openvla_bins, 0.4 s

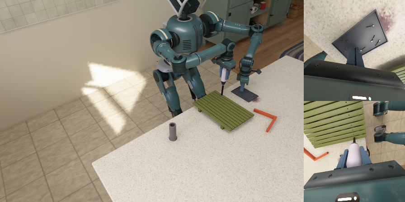R 444 -153 1420, 9 77 63, -56 -49 67, 33. L 603 -80 1548, 9 77 64, -25 64 -73, 2. Base. Camera 1010, -9 -77 -64

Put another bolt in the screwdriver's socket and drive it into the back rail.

128 128 128 128 128 128 0 126 115 117 129 127 129 0 128 128 128
